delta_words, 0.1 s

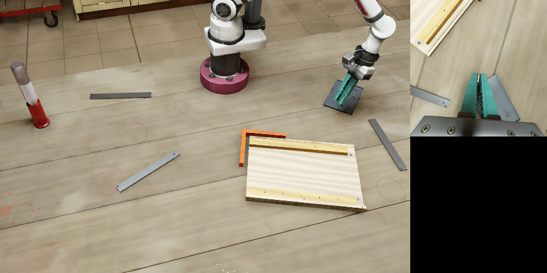R 418 843 922, -28 95 -14, -45 1 89, 6. Camera 1668, 0 74 67, 100 0 0

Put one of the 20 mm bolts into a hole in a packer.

R left 30 down 2 near 51 tipnear 11 ccw 9 tipleft 17 close 2
